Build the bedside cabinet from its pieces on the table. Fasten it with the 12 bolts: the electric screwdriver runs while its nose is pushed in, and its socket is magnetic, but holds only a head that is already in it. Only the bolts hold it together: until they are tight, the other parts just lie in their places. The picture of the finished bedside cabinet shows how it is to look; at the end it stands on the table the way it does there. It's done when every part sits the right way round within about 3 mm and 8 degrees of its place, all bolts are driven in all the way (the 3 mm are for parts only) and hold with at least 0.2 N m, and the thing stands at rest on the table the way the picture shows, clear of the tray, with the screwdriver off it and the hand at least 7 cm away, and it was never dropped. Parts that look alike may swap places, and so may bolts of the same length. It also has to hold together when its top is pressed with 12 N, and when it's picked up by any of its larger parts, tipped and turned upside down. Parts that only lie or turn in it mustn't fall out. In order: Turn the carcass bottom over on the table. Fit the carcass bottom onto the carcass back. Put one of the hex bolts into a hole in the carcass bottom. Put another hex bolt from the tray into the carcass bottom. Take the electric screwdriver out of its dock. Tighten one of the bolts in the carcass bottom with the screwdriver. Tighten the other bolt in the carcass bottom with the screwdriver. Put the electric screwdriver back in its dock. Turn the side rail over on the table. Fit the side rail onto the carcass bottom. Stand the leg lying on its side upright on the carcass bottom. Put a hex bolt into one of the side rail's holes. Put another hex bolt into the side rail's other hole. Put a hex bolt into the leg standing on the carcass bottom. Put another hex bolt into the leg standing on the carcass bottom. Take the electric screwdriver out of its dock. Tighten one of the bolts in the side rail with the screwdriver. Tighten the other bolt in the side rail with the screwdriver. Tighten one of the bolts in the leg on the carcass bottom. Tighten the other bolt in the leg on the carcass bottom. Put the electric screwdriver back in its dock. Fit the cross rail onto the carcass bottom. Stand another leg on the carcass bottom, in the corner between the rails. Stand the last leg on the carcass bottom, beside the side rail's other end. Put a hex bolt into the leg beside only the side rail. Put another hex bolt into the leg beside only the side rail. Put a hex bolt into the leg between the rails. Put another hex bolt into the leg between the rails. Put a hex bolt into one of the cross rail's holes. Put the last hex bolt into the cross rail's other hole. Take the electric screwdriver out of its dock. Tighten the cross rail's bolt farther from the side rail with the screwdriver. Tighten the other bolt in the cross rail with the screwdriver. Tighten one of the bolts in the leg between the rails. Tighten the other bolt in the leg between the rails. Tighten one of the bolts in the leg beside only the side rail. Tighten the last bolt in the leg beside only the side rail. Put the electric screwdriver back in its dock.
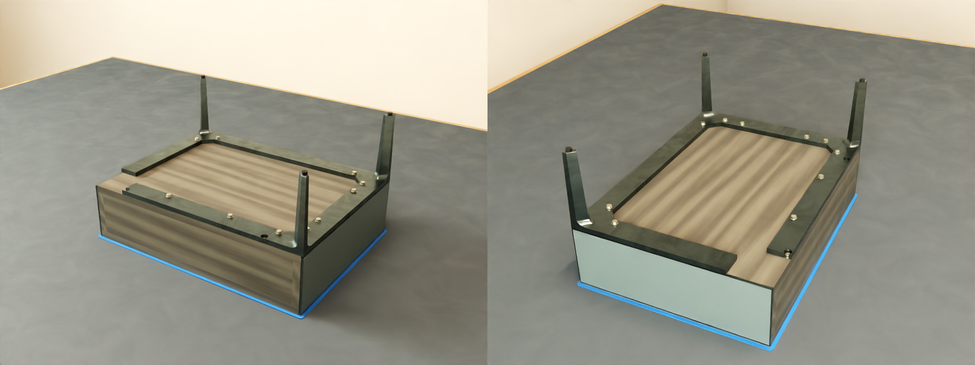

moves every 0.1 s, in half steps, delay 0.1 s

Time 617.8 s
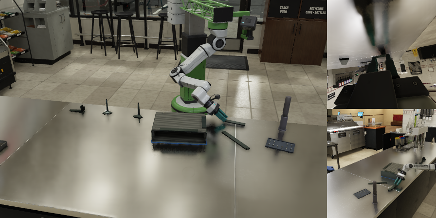C527 R598735676573562472535501594025e526696773

R519466499499462529500
R521468497498456531500
R522466496497454532500e511420412
R522464496497452534500
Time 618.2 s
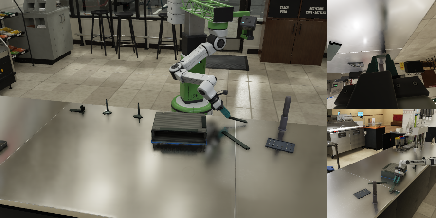C527 R603729675564576489509507599025e525684758

R522462496497454534500
R522462496497454532500
R520462493496454530500
R519468493493452527500
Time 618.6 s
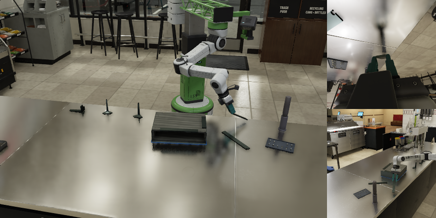C527 R607721674543590507472506596025e531667740

R517474492487452525500e537446454
R515478492482452520500
R515482492477452515500
R517486490477452510500
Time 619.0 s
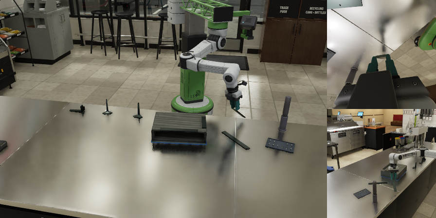C527 R611715672522597510438506579025e539656729

R519488491475450508500
R519490491473450507500e503486495
R519490491472450505500
R519488491474450505500
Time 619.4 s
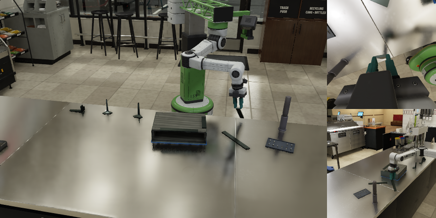C527 R615712670514599497413513548025e541653727

R521490491474450505500
R521490491473450507500e498488499
R521488491473450507500
R523488492473450507500
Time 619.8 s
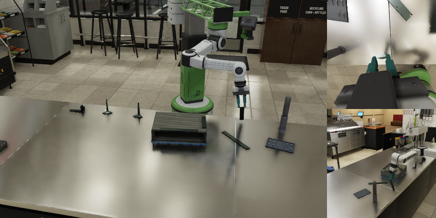C527 R620710668513598482402515509025e541651727

R523488490474450505500
R521488491474450505500e492494506
R520490493474450505500
R516494494473450499500
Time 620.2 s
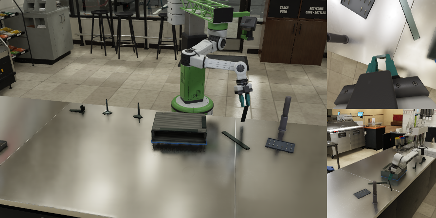C527 R624708666517593469405507469025e540650728

R508502494477450494500e467518529
R499504496479450486500
R494510498480450480500
R489512501481450478500e459522545
